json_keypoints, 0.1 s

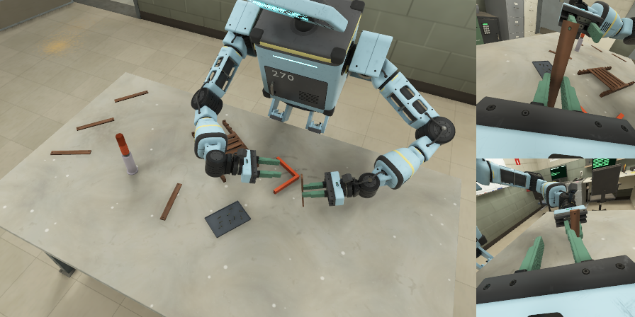R 518 87 222, -44 89 -14, 89 45 4, 44. L 516 198 155, 41 -89 -17, -91 -42 0, 20. Base. Camera 1219 277 1118, -58 -28 -76, -43 90 0
{"right": {"points": [570.9, -19.5, 238.8, 489.9, 73.0, 221.2, 546.9, 101.4, 223.5]}, "left": {"points": [466.8, 305.4, 175.4, 498.4, 189.7, 155.1, 534.5, 206.5, 155.0]}, "base": [0.0, 0.0, 0.000]}

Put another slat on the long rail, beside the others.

{"right": {"points": [581.9, -5.5, 235.1, 501.9, 89.3, 230.9, 559.5, 116.6, 231.5]}, "left": {"points": [456.2, 283.5, 168.1, 497.5, 170.5, 164.4, 515.7, 178.9, 164.3]}}
